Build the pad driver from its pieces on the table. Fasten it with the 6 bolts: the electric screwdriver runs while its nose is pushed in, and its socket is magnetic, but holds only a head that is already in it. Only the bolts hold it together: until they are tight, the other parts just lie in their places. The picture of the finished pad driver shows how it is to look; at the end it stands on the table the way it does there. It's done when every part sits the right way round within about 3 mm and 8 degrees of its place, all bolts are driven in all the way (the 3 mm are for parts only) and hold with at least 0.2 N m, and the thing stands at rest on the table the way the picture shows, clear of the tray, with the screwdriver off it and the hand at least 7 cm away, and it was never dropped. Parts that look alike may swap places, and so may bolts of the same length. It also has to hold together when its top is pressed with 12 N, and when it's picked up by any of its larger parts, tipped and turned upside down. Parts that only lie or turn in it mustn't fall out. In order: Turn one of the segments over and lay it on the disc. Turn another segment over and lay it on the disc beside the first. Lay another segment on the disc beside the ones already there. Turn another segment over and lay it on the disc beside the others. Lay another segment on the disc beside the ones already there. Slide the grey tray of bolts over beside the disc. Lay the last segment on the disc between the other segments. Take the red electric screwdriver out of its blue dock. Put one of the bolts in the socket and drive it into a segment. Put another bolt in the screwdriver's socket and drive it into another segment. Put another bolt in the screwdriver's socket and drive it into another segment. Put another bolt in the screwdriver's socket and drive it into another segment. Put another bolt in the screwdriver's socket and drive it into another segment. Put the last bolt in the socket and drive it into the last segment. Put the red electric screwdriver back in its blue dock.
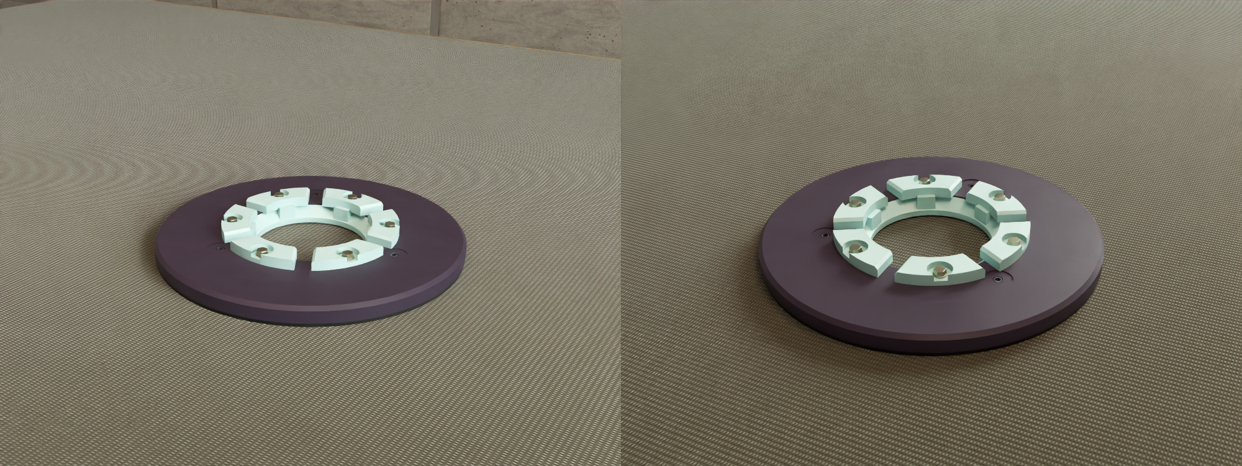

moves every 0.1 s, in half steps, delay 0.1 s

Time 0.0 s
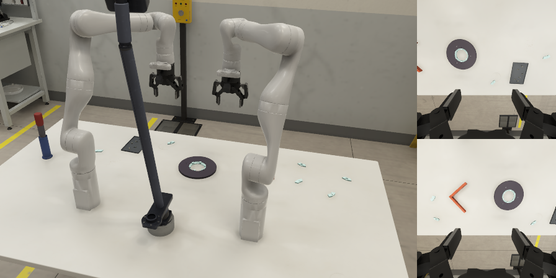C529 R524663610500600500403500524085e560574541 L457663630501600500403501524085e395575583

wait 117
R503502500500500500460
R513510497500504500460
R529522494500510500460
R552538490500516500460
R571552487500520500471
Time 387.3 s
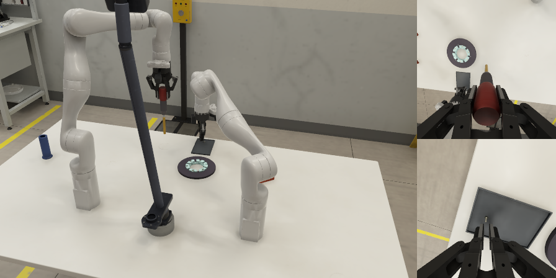C529 R496738673500600501514501401009e499635597 L453660625500600501400500508034e390573579

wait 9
R501502502500504500500
R500506503500514500500
R503510503500518500500
R503512503500516500500
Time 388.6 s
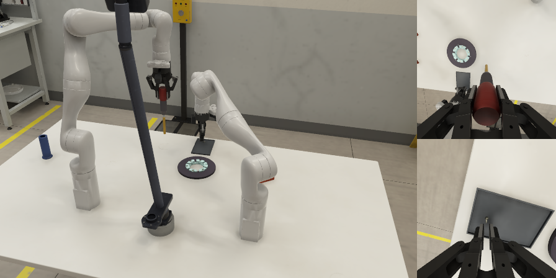C529 R496739673500600501506501400009e499636598 L453660625500600501400500508034e390573579

R503510503500512500500
R501512502
R501512502
R500510500
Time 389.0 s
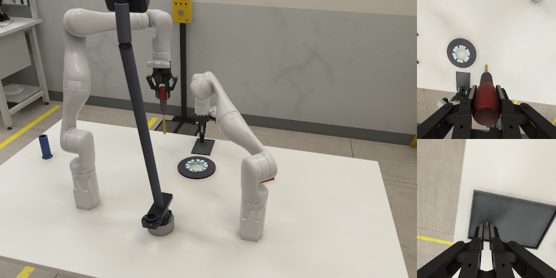C529 R496741674500600501501501400009e499637598 L453660625500600501400500508034e390573579

R500506500
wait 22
R499504498500500500495
R499504498500500500495
R499504498500500500495
hold
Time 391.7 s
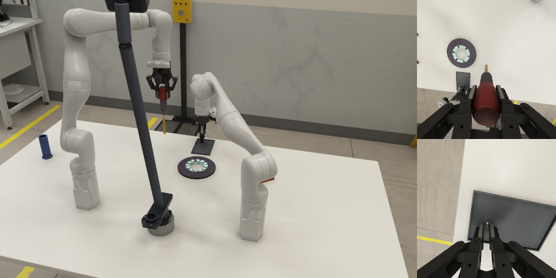C529 R496741674500600501501501400007e499638599 L453660625500600501400500508034e390573579

hold
hold
R500498500500496503500
R499490498500486506500
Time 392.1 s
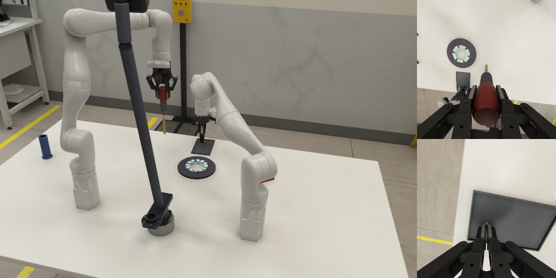C529 R496741674500600501501501400002e499638599 L453660625500600501400500508034e390573579

R502476499501476510500
R500464500502466514500
R503460497501462517500
R502464490501460517500
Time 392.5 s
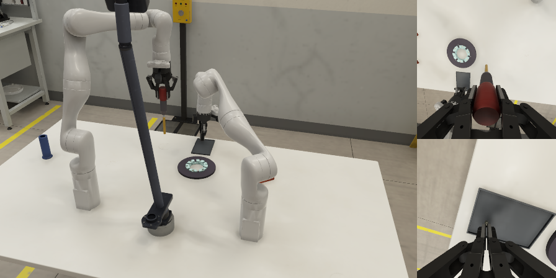C529 R496737674493600501517502401002e503633599 L453660625500600501400500508034e390573579

R502466490504462517500
R502470490504462517500
R508476485504462517500
R510480481504464517500
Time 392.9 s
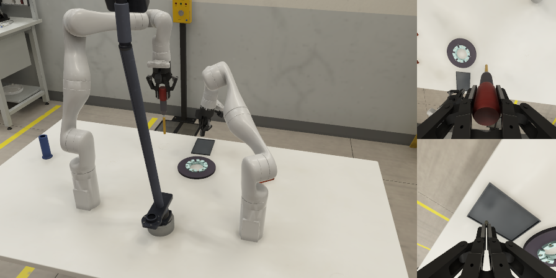C529 R496730672481598499544508410002e512626598 L453660625500600501400500508034e390573579

R512480480507466518500
R513484478509466516500
R516488476509466516500e536474493
R513490476510466518500
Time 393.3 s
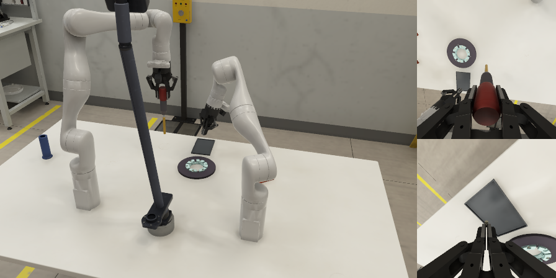C529 R499726667469595497566520428002e522618597 L453660625500600501400500508034e390573579

R516494473511468517500
R518496472511470517500
R515496469511470517500
R517496470513470515500
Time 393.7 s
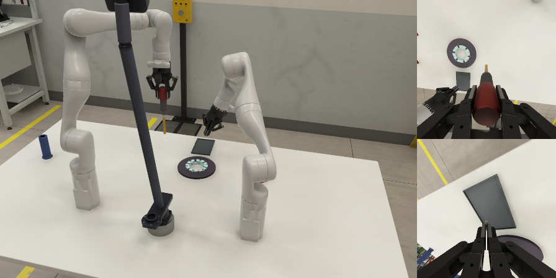C529 R502725662459591496577532445002e529614596 L453660625500600501400500508034e390573579

R517496470513470515500
R518496469514470517500
R521494469515470518500
R518496469517472517500
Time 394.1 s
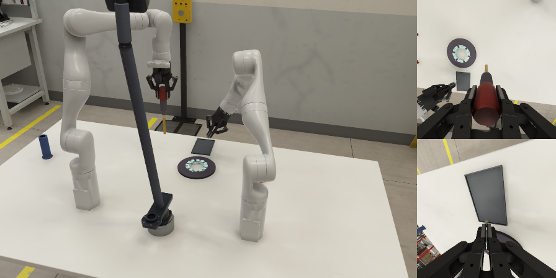C529 R506724655450586495583546467002e540610594 L453660625500600501400500508034e390573579

R518496469517472517500
R518496469517472517500
R521498469517472517500
R518498466518472519500
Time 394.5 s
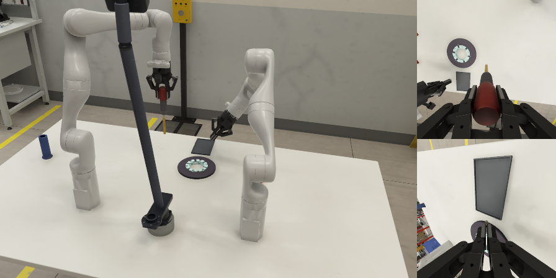C529 R510723648440580494580560495002e554608592 L453660625500600501400500508034e390573579

R523500468520474517500
R521498466521474519500
R518496466523474518500
R523498465523474518500
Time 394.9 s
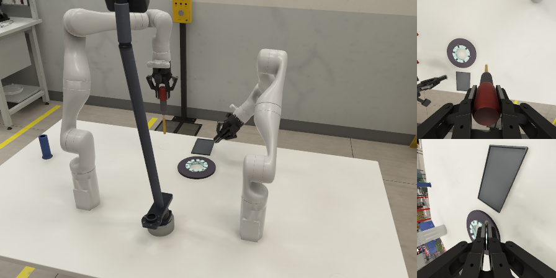C529 R514723641431572493570569520002e565609590 L453660625500600501400500508034e390573579

R521496466524474519500
R521498466525474521500
R518496466527476519500 L509498498
R520496465527476519500e552516490 L526498496
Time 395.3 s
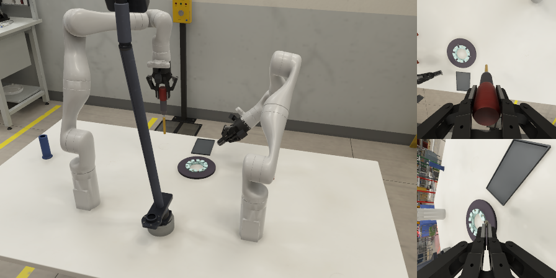C529 R519722634423564492554571545002e578611588 L453660625500600501400500508034e391573579

R518496469528476521500 L553500492
R515498469529478522500 L580500490
R511498470531478521500 L598500485
R506496474534478521500 L601500483
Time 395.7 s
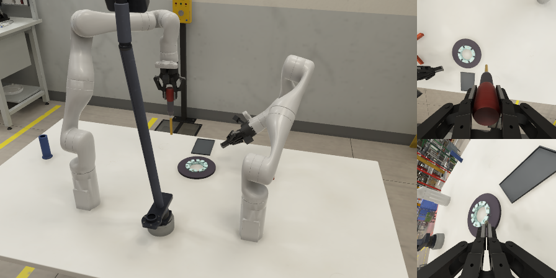C529 R522721628417555492537566565002e587615586 L464660624500600501400500508034e396575584

R499496474535478523500 L604500483
R496498477536480524500 L606498483
R490498482538480523500 L606498486
R484500484539482525500 L606500486
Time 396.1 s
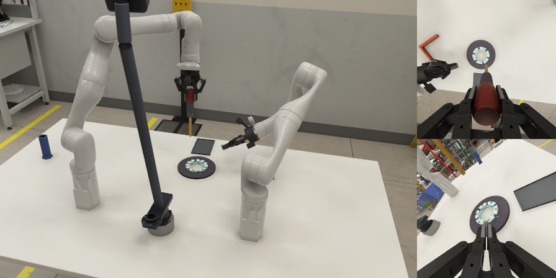C529 R522720622410543491515550585002e598622584 L486660620500600501400500508034e413582593

R478500487540482526500 L596504487
R477502488542484525500 L578510487
R475500492541488523500 L555518490
R475500495534490521500e527550504 L533526496
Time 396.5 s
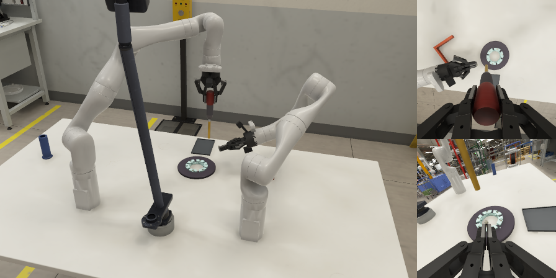C529 R518720619405529489496523597002e607633583 L506661618500600500400500508034e432593595

R479500497527492516500 L517528499
R485500497517496511500 L504524499
R493502498511498507500 L500518497
L500512500
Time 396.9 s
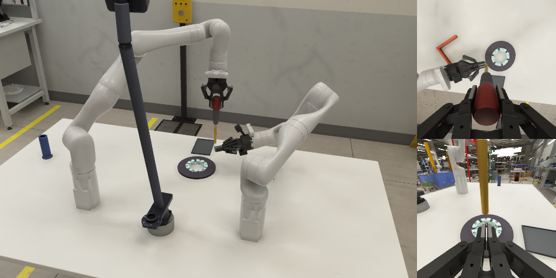C529 R514720618403520489489502599002e612642584 L511667617500600501400500508034e436595596

L500504500
L500502500
R500498500
hold
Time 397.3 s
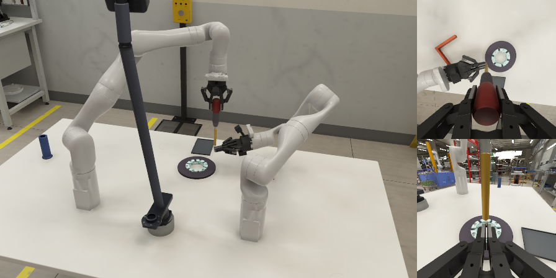C529 R513720618402519489489500599002e612643584 L511669617500600501400500508034e435595596

hold
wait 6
L498500501
L497504503
L498506501
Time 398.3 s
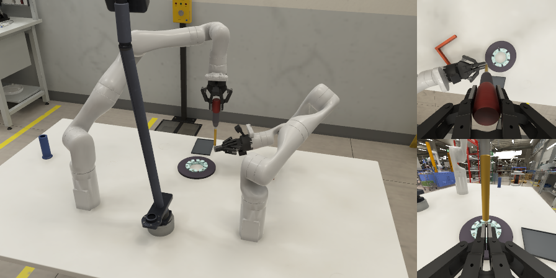C529 R513720618402519489489500599002e612643584 L511669617500600501400500508034e435595596

L500506500
L499506498
L498506501
L498502501
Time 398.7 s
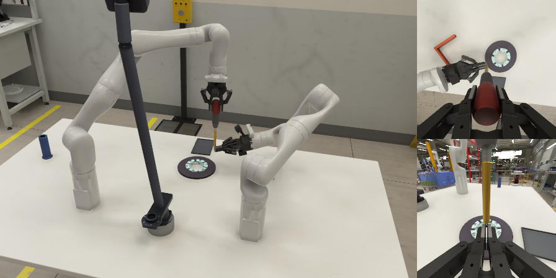C529 R513720618402519489489500599002e612643584 L510670617500600501400500508034e435595596

L497502503
R500498500
L499500498
hold
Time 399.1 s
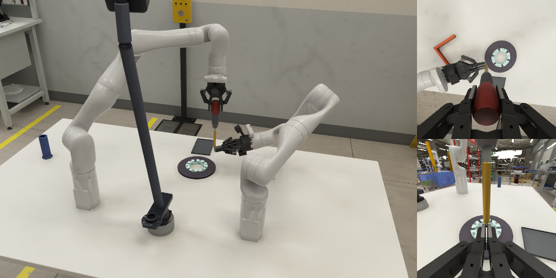C529 R513720618402519489489500599002e612643584 L510671617501600500400501508034e434595597

L503500497
hold
L503500500
L503500503
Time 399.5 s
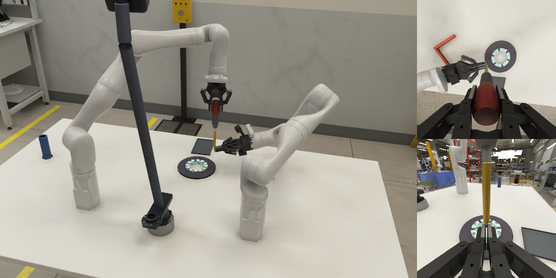C529 R513720618402519489489500599002e612643584 L510671617500600501400500508034e435595596

L501500504499498498500
L498500501499484498500
L499498498502470499500
L500500497502462499500
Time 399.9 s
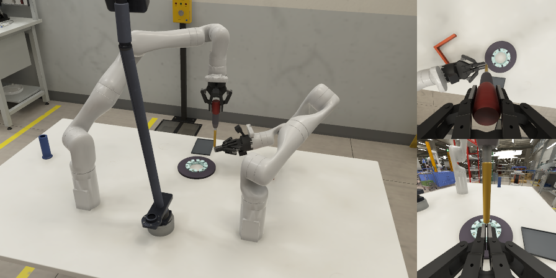C529 R513720618402519489489500599002e612643584 L510671617500600500400500504034e435595597

L500500497500460500500
L500500500500460500500
L500500500500460500500
L499500498500460500500
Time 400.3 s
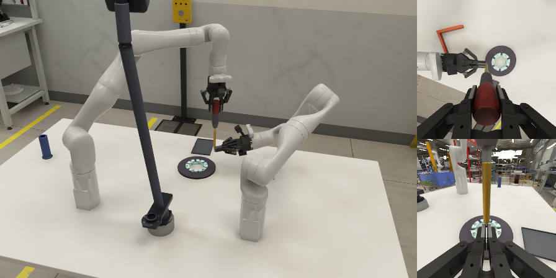C529 R513720618402519489489500599002e612643584 L510671617500600501404500471034e436594594

L499500498500460500500
L500500497500460500500
L502498499500460500500
L500498500500460500500
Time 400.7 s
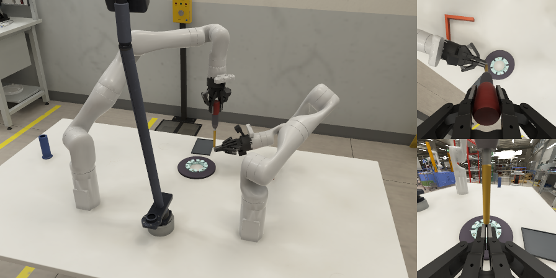C529 R513720618402519489489500599002e612643584 L510671617500600501415501447034e436594593

L499498498500460500500
L499498498500460500500
L500498500500464500500
L500498500500476500500
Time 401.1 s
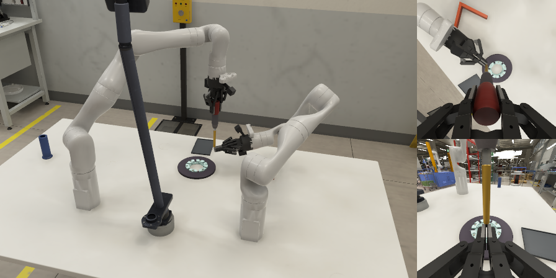C529 R513720618402519489489500599002e612643584 L510671617500600501435501424034e436593591

hold
hold
L500498500498500501500
hold
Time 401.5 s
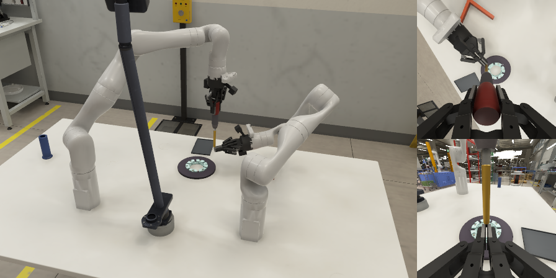C529 R513720618402519489489500599002e612643584 L510671616500600502443501418034e436593591

hold
hold
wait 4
R500502500500500500510
hold
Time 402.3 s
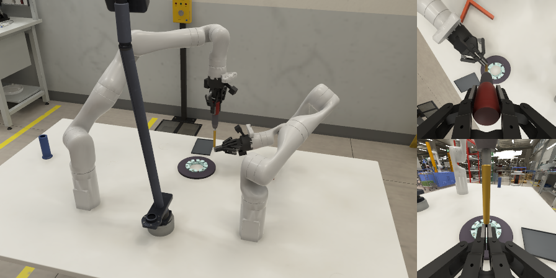C529 R513720618402519489489500599002e612643584 L511671617500600501443501418034e437593591

hold
R500498500
R501502502499500498540
R506512500500500494540
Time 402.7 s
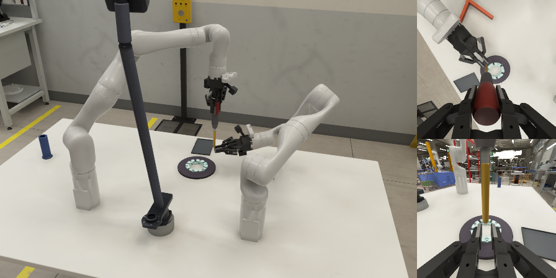C529 R513720618402519489489500599016e612643584 L510671616500600501443501418034e437593591

R506524500502500490540 L496500501500502500500
R499538498503500485526 L487508500500508500500
R483546496502500480500 L477518501500514500500
R465548493502500477500 L470528499500522500500
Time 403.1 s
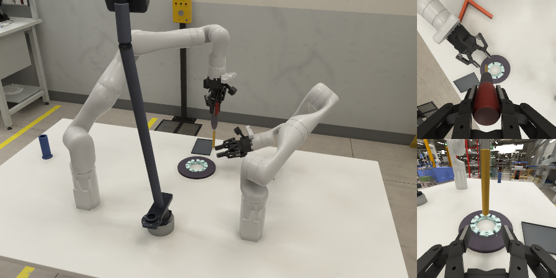C529 R513727618404527489489500599072e610641585 L509672617500600501440501420034e434592591

R458546494503500476500 L469536497500530500500
R471546496503500476500e456468522 L473542499500534500500
R489542499502502477500 L480544498500534500500
R496530498501502486500 L487544498500532500500
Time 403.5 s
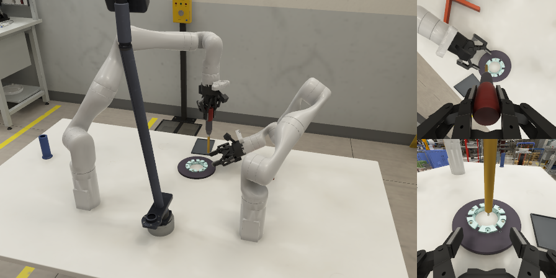C529 R507735617409541490488500599080e603637589 L503680616500600501426501433034e430589592

R499520498 L493540498500530500500
R500516500500500497500 L497534500500526500500
R500512500 L498528501500520500500
L501518502500512500500
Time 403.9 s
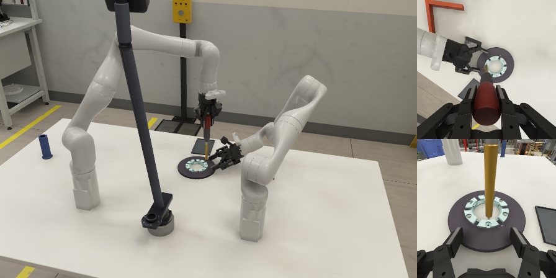C529 R506740617412546490489500599081e601636590 L501689616500600501413501451034e428590595

L500508500500508500500
hold
hold
hold
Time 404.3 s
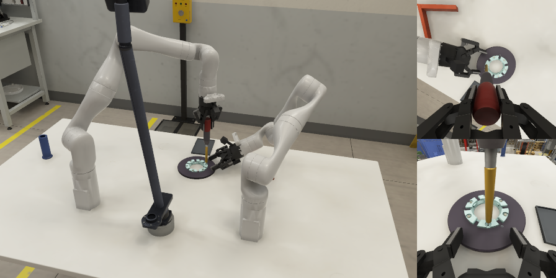C529 R506740617412547490489500599081e601636590 L501692616501600501410501457034e428591596

hold
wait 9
L500502500
L500504500
L500506500
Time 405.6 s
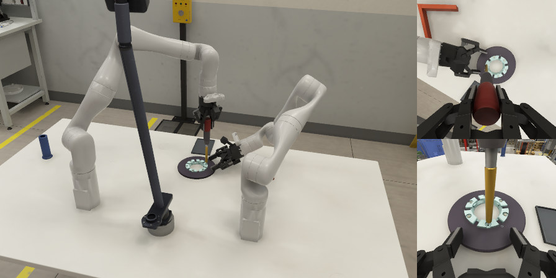C529 R506740617412547490489500599081e601636590 L501692616501600501410501457034e428591596

hold
L500502497
hold
L499500498
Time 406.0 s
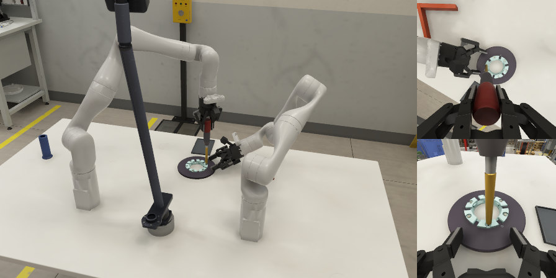C529 R506740617412547490489500599081e601636590 L501693616501600501410501457034e429591596

hold
hold
L497498500
hold
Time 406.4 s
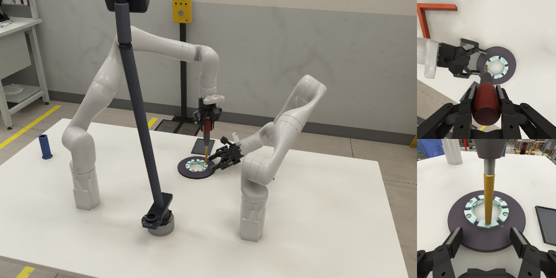C529 R506740617412547490489500599081e601636590 L501693616501600501410501457034e429591596

hold
L497500500
hold
L500500500
